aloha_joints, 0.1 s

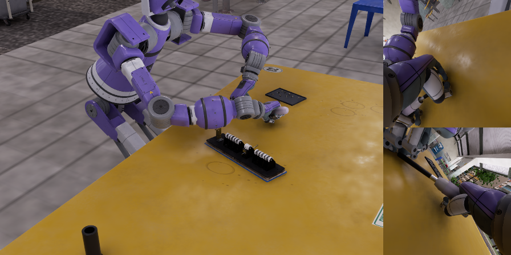R joints 86 24 -57 76 -84 41 108, 625 44 4, 39 38 -84, 0 91 41, 0, tips 35 65 102, 20 41 65, 5 40 64, -10 38 59. L joints 109 50 -91 111 98 -46 -63, 463 59 -3, 28 -10 -95, 34 94 0, 1, tips 18 -36 106, 19 -58 106, 7 -45 65, -10 -43 58. Torso joints 294. Base. Camera 1275 -1522 905, -49 73 -48, 84 54 -3
[1.897, 0.867, -1.589, 1.945, 1.706, -0.811, -1.104, 0.01, 0.018, -0.036, 0.106, 0.019, -0.058, 0.106, 0.007, -0.045, 0.065, -0.010, -0.043, 0.058, 1.508, 0.420, -1.003, 1.329, -1.460, 0.709, 1.889, 0.00, 0.035, 0.065, 0.102, 0.020, 0.041, 0.065, 0.005, 0.040, 0.064, -0.010, 0.038, 0.059, 0.294, 0.000, 0.000, 0.000]

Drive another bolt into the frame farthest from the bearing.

[1.895, 0.866, -1.590, 1.944, 1.703, -0.809, -1.104, 0.02, 0.018, -0.036, 0.106, 0.018, -0.059, 0.108, 0.007, -0.045, 0.065, -0.010, -0.043, 0.058, 1.544, 0.389, -0.982, 1.243, -1.420, 0.753, 1.837, 0.00, 0.034, 0.065, 0.101, 0.021, 0.047, 0.058, 0.005, 0.047, 0.059, -0.011, 0.042, 0.055, 0.294, 0.000, 0.000, 0.000]
